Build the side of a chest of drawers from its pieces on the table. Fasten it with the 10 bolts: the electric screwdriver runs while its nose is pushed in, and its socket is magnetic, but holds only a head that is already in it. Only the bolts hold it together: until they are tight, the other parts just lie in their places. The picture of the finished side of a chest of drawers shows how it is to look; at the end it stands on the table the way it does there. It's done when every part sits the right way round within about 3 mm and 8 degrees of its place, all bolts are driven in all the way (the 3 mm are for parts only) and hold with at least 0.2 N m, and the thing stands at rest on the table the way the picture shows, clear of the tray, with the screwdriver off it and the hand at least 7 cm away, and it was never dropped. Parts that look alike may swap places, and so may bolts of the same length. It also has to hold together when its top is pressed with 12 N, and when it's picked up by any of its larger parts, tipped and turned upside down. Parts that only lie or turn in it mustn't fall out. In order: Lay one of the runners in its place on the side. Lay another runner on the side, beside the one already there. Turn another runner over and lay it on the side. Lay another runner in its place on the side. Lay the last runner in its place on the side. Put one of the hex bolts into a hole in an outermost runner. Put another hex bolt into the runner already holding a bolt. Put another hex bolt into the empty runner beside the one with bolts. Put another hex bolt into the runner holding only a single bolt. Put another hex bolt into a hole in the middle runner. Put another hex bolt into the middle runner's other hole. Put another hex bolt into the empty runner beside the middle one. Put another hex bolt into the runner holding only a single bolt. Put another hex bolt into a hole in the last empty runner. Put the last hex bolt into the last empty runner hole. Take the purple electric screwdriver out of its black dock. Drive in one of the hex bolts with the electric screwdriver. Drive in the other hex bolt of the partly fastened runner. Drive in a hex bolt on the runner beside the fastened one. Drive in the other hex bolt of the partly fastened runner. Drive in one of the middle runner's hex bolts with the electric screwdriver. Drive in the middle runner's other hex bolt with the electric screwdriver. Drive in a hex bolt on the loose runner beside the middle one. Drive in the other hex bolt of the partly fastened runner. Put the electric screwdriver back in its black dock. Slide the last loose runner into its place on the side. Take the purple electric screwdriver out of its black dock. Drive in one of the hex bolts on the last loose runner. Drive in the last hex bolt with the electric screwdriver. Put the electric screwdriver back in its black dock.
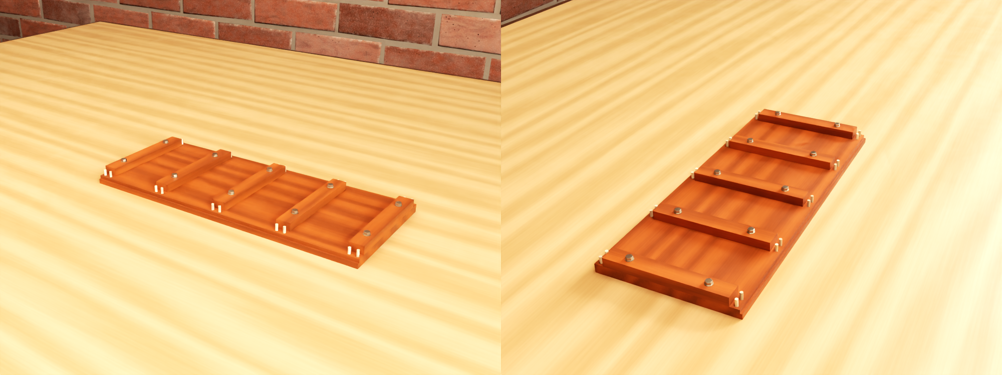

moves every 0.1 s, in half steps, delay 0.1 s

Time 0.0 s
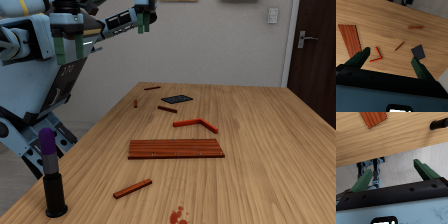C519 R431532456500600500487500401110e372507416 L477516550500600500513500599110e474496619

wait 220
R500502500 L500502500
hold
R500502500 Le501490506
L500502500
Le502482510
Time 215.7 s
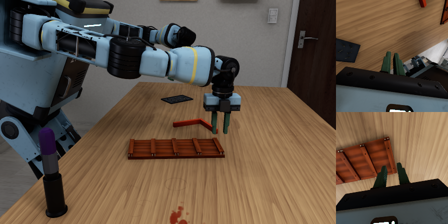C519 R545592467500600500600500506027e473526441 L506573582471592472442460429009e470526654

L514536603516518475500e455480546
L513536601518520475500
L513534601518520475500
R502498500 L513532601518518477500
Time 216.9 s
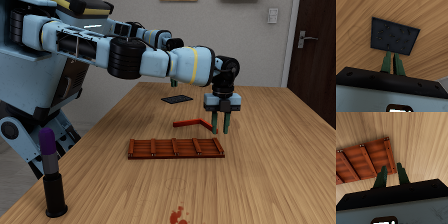C519 R545592467500600500600500506027e473527441 L511590622500600500418500443009e451522669

hold
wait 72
L500500500498502500500
L500502498496506501500
L502506498492516499500
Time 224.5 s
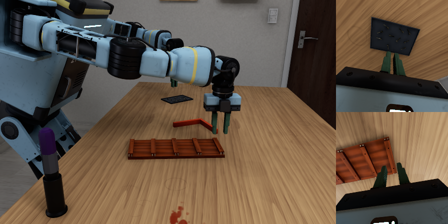C519 R545592467500600500600500506027e473527441 L511590622500600499417499445009e451522669

L503510495483530497500
L503512493475544496500
L503514491470552493500
L503514493470552489500
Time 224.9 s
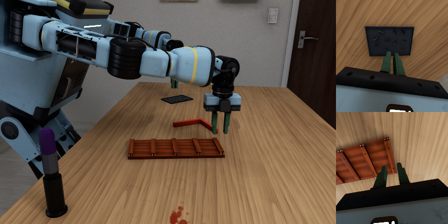C519 R545592467500600500600500506027e473527441 L512593621500598482404495472009e448522670

L503512493472548489500
L503514495478538490500
L502522498486522492500
L500524500493510497500
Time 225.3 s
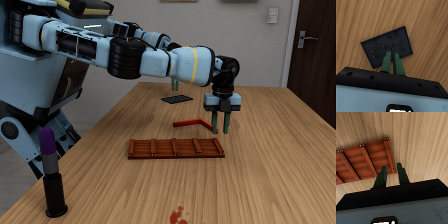C519 R545592467500600500600500506027e473527441 L513596620500594466400500500009e446522671

L500520498
L500514500
hold
hold
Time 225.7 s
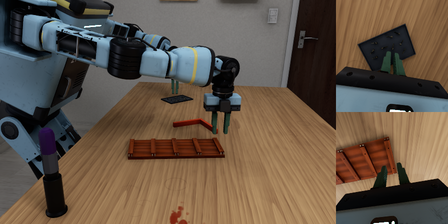C519 R545592467500600500600500506027e473527441 L512599620500594465400500501009e447524670

hold
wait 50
L501502494
L500504490
L500510478
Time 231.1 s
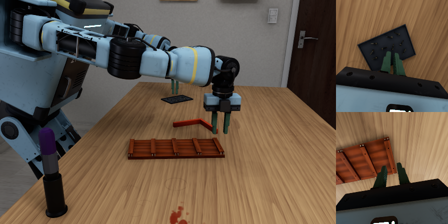C519 R545592467500600500600500506027e473527441 L513600618500594465400500501009e447524670

L500514465e517506491
L500516464500498500500
L501512471
L499514484
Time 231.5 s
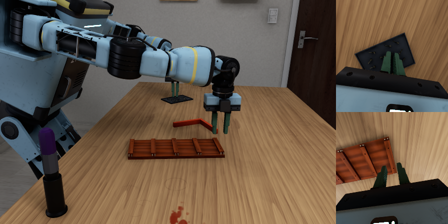C519 R545592467500600500600500506027e473527441 L513603612500594466400500500009e450526668

L499512492
L498512498
L500510500
L500506502
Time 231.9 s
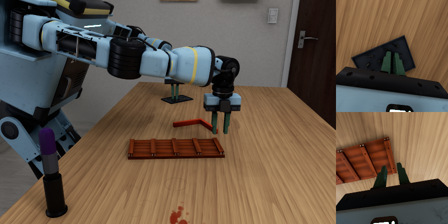C519 R545592467500600500600500506027e473527441 L512605611500594466400500500009e451527668

L500504502500500500491
hold
hold
hold
